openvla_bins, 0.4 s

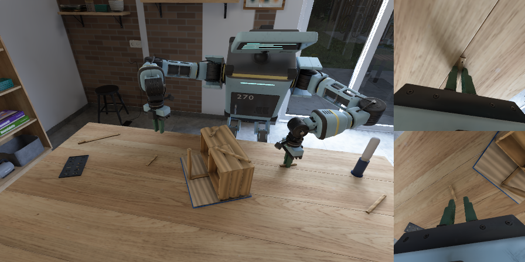R -174 -7 981, 0 84 55, 87 27 -41, 21. L 438 160 1033, 1 84 54, -13 -54 83, 12. Base. Camera 1468, 0 -84 -54

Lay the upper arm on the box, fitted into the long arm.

128 128 128 128 128 128 48 128 109 116 128 128 128 20 128 128 128
